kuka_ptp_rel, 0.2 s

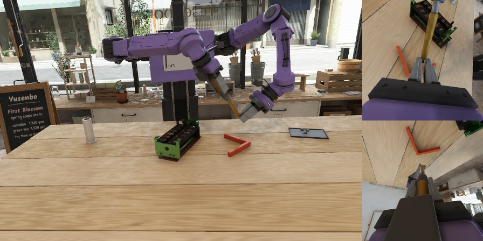R joints 97 17 89 75 -35 -83 139, 526 79 252, -14 54 -83, -89 -44 -13, 30. L joints 124 35 16 94 32 -59 85, 503 176 119, -8 -75 -66, -99 -3 15, 12. Torso joints 722. Base. Camera 1412 -186 475, -93 12 -35, 14 99 -6

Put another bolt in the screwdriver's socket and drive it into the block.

R: PTP_REL {A1 0.29, A2 0.25, A3 0.07, A4 0.09, A5 0.33, A6 -0.34, A7 0.10}
R: GRIP(0.0)
L: PTP_REL {A1 2.10, A2 1.19, A3 -1.24, A4 -0.14, A5 -0.50, A6 -2.51, A7 0.55}
L: GRIP(11.7)
